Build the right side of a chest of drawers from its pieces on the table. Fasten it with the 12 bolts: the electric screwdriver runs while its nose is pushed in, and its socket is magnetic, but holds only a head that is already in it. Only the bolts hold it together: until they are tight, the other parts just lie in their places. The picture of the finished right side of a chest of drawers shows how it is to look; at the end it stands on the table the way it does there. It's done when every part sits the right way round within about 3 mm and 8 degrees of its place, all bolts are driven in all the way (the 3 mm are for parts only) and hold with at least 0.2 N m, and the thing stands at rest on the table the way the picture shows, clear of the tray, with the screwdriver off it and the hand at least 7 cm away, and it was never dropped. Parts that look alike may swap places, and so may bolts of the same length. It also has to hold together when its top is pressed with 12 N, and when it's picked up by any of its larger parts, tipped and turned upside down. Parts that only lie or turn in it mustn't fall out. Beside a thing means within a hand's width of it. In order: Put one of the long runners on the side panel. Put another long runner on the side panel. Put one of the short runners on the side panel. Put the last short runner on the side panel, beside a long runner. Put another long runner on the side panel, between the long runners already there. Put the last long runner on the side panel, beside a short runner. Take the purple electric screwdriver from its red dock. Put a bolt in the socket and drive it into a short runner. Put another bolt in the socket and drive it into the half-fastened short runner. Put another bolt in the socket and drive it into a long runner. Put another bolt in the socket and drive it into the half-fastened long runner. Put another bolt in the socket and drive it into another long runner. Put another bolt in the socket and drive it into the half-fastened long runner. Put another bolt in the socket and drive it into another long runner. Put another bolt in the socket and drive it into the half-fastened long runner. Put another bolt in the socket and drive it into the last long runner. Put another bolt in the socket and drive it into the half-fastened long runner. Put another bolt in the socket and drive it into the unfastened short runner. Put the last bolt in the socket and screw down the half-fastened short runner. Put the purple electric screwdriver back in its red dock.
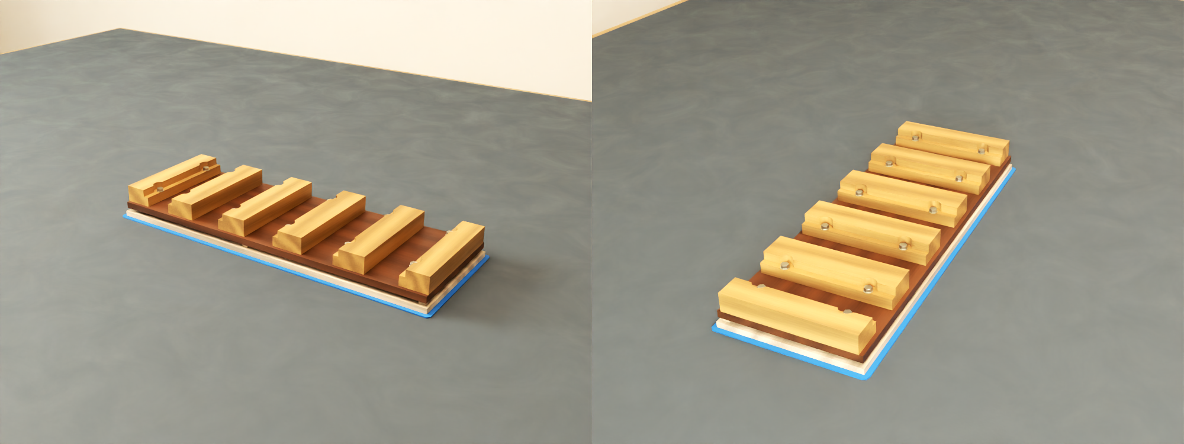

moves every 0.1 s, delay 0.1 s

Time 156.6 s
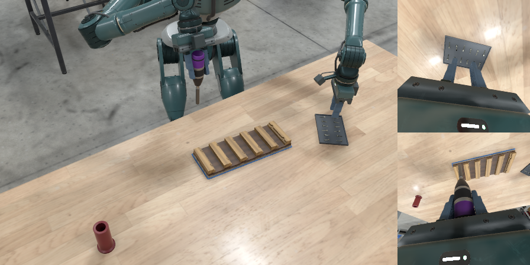C545 R501672484518592466588500547036e422653513 L614718499499600498510502600030e624640569

hold
hold
hold
hold
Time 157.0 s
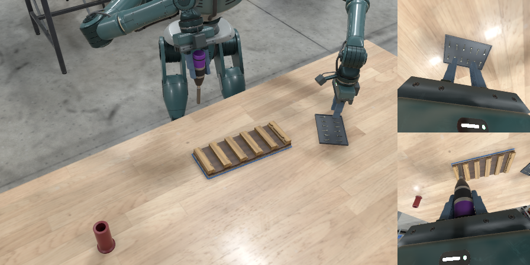C545 R501672484518592466589500546036e423653514 L614718499500600498510502599030e626640569

hold
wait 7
L501502501
L502507502
L504513503
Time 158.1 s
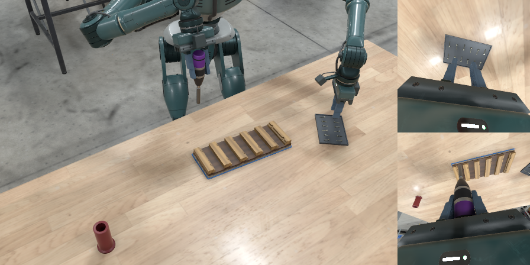C545 R501672485518592466589500546036e423653514 L614719499500600498510502599030e626640569

L505517504500499500500
L504518503
L502516503
L501512501
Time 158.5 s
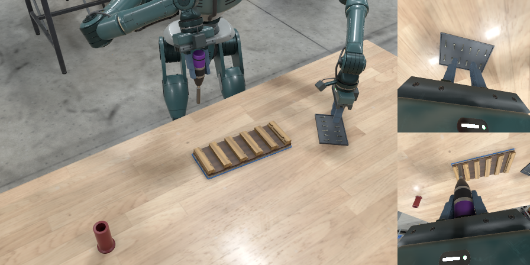C545 R501672485518592466589500546036e423653514 L616726500499600498509502600030e626643569

L500506501
L499502500
hold
L500500500
hold
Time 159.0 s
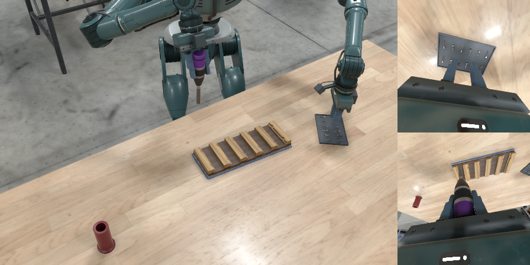C545 R501672485518592466589500546036e423653514 L616728500500600498509502600030e626644569

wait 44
L499501501500499500480
L498506503500497500500
L496513507500494500500
L494519509500493500500
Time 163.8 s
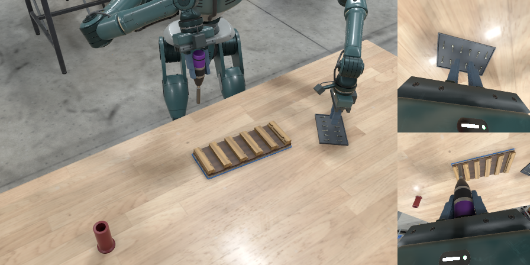C545 R501672485518592466589500546036e423653514 L615729501500600498507502600015e626645569

L494521509500493500500
L497517506
L499511502
L500507500
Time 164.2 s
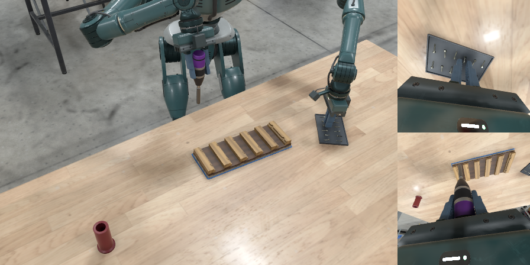C545 R501672485518592466589500546036e423653514 L613737504500600498499502600010e626648569

L500504499
hold
hold
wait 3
L500501500499500500497
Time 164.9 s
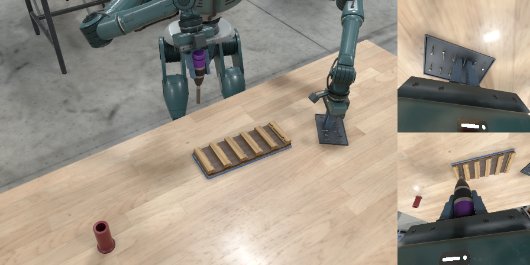C545 R501672485518592466589500546036e423653514 L613739504500600498499502600010e626649569

L500501500499500500509
L500501499500500500497
hold
hold
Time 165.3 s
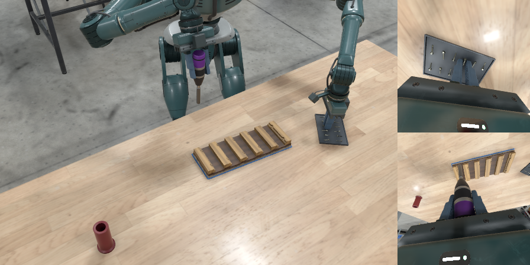C545 R501672485518592466589500546036e423653514 L613739504500600499498501600004e626649569

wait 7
R501499500
R506499502 L500498500
R513499503 L499493500
R524499506 L498486500499500501500
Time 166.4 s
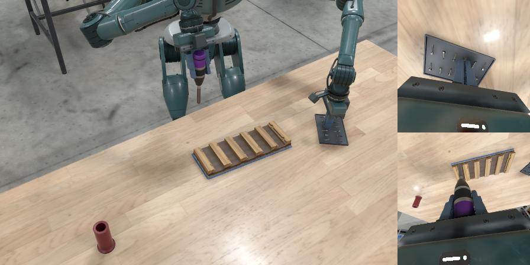C545 R502672485518592466589500546036e424653514 L613739504500600499498501600002e626649569

R534500509e527487491 L495481499499499502500
R544501512 L486480499499499507500e503491505
R548501513 L474481498499499513500
R545503512 L459484496497499520500
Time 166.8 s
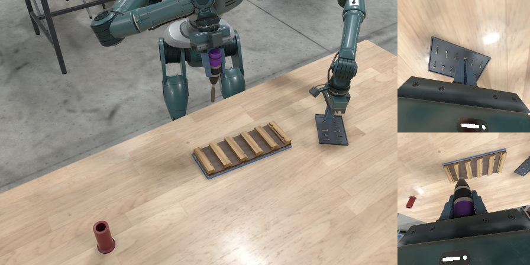C545 R515673488517592466589501546036e435649511 L610732504495600497498502600002e627646571

R536508509 L449491495497498525500
R525508505500500499500 L443491493497497529500
R515507503 L440490493497497531500
R506505502 L439489494497498531500
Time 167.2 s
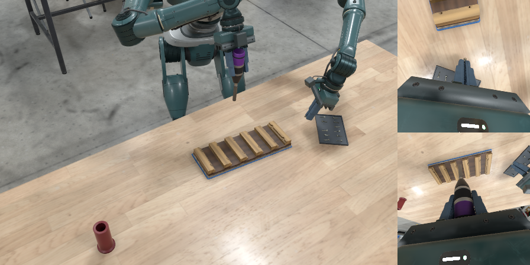C545 R531675492517592466589500546036e449648509 L591727502463593493493505600002e628649573

R501502500 L439489495497498532500e497524499
L440489495497498532500
L441488494497498532500
R500499500 L440489494497498532500
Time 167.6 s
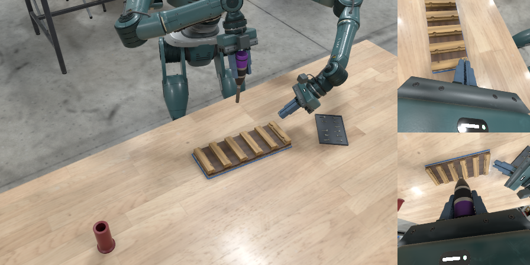C545 R532677492518592466589500546036e450649509 L566722499427567488488505599002e627659572

L441490495498499531500
L446490495498499529500
L453490495498499526500
L464492496499499520500e479527494
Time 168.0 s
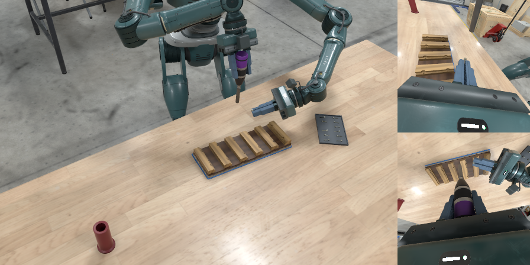C545 R532677492518592466589500546036e450649509 L542718497406530485485502599002e620676570

L476494498499500514500
L488497499500500507500
hold
hold
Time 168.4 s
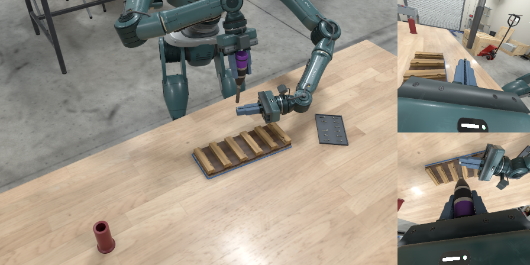C545 R532677492518592466589500546036e450649509 L531716496402508484484500599002e613684568

hold
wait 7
R500504500
R500512500
R500514499
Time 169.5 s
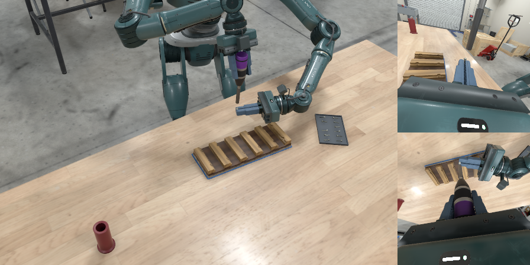C545 R532678492518592466589500546036e450649509 L531716496402509484484500599002e613684568

R500510499
R501506500 L500499500
R501505500
R501504500
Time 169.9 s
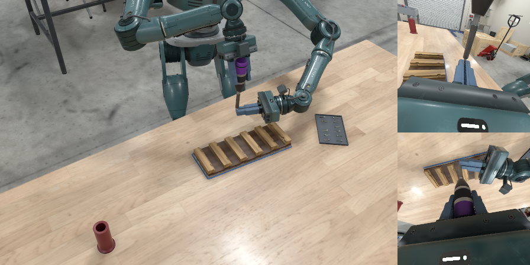C545 R533683492518592466589500546036e450652509 L531716496402509484484500599002e613684568

R500504500
R500505500 L499498500499500501500
R499505500
R499505500
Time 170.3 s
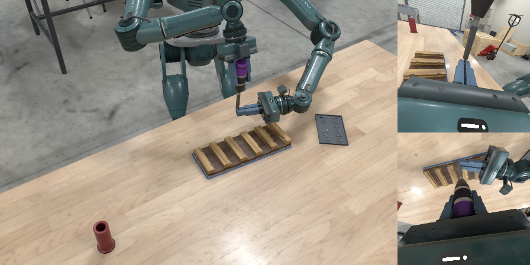C545 R533684492518592466589500546036e450652509 L531716496402509484484500599003e613685568

R500505500
hold
hold
hold
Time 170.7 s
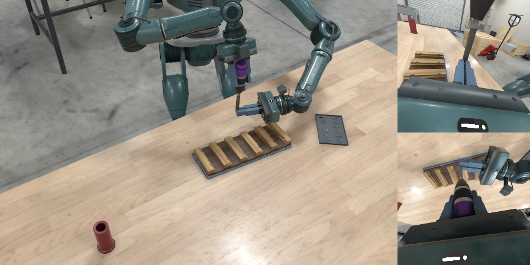C545 R533684491518592466589500546036e449653509 L531716496402509484484500599003e613685568

hold
R500501500
R500499500
R500498500
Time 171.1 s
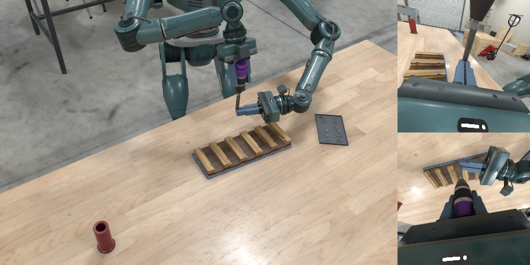C545 R533684491518592466589500546036e450653509 L531716496402509484484500599002e613685568

R499498500
hold
hold
hold
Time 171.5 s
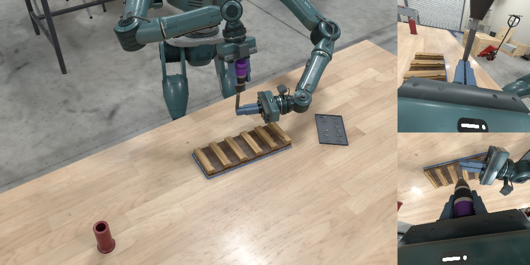C545 R532683491518592466589500546036e449652509 L530715495402508484484500599002e613685568

hold
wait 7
L500500501500500500510
hold
hold
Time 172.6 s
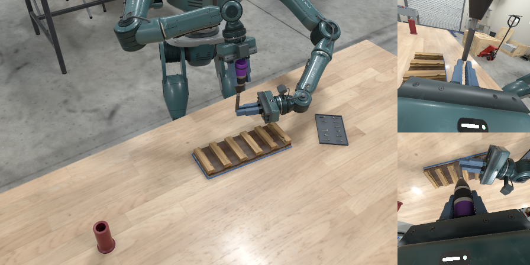C545 R532684491518592466589500546036e449652509 L530716496402508484484500599012e613685568

hold
R501497500 L502501500
R501494500 L505501500
R503491500 L510500503502500499500
R508490499499499500500 L516498508507499498505
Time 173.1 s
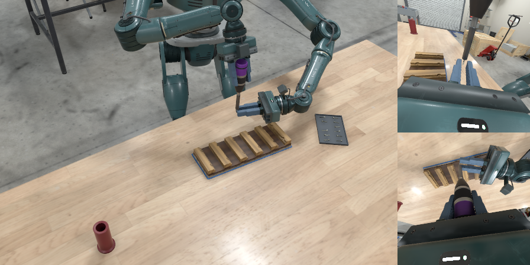C545 R533683491518592466589500546036e450652509 L531716496402508484484500599012e613685568

R517493496499497499500 L521497515513498495500
R528499492498495498500 L525495522521497492500
R537507488498494498500 L527493529528495490497
R545512488497493498500e535507504 L528491534534492488500
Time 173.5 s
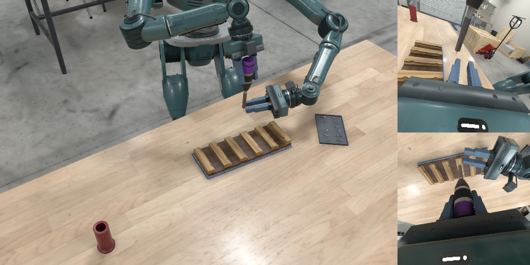C545 R539681489520592465587499550036e455650509 L539714502403518484481484597017e622678573

R550516488496492498500 L528491538536490487500e528451526
R550519488496492498500 L528491539537487486500
R545519488496493497500 L529491539536485486500
R536521491497494498500 L529494539535482486500
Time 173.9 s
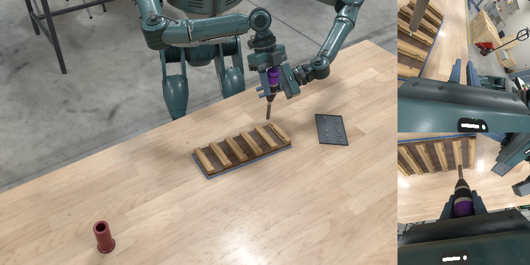C545 R559687484526590464581500559036e471652512 L551710517411542485461445574014e634658585

R526519494498495498500 L529494534534480486500
R515517497 L529495528532478485500
R506513497499499499500 L530499516531476485500
R502508499 L532504501529474484500
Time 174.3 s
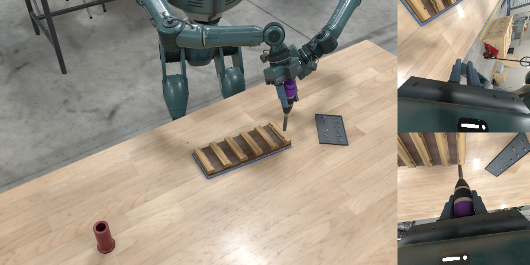C545 R571696481530588463577500564036e480656515 L563707531425565487434430527014e638645599

R500504500 L534510487527473484500
L536514475525471484500e493488474
L536517469523469484500e491494468
L535516466521468483500
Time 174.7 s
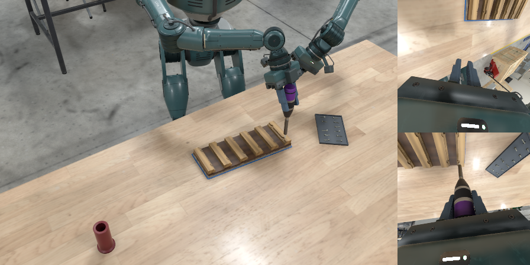C545 R571698481531588463577500564036e480657515 L576710527446584491421446472014e637639595

L535516467518466483500e487495465
L536516467515465482500e486498466
L536516468513465482500
L535515469510465482500e483501467
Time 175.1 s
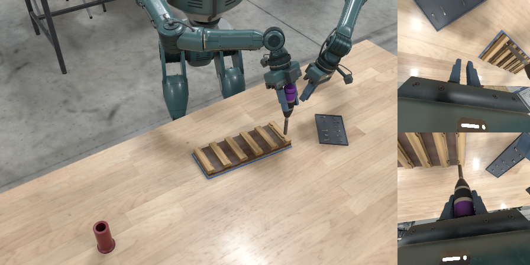C545 R571698481531588463577500564036e480657515 L591718513471595495437477426014e632638581

L531516472508467484500
L526517477505473487500
L520517483503481490500
L512515489501488493500
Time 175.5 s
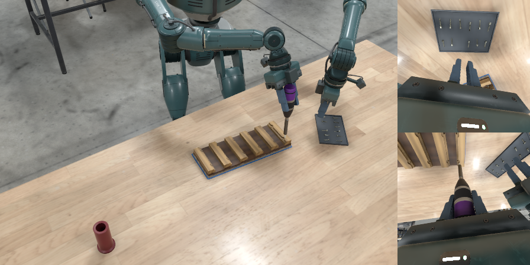C545 R571698481531588463577500564036e480657515 L604724500493600500475498403014e625639568

L506511494500494496500
L502507498
L500504500
hold
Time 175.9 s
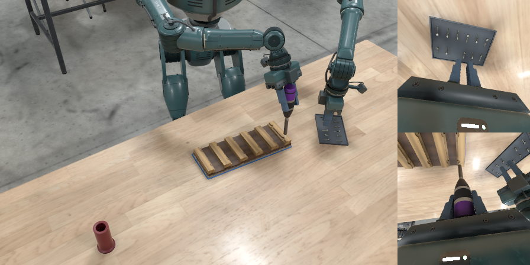C545 R571698481531588463577500564036e480657515 L607729497500600501486501401014e622641564

hold
hold
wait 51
L500500500500500500497
R498501500e499505500 L500504500500500500496
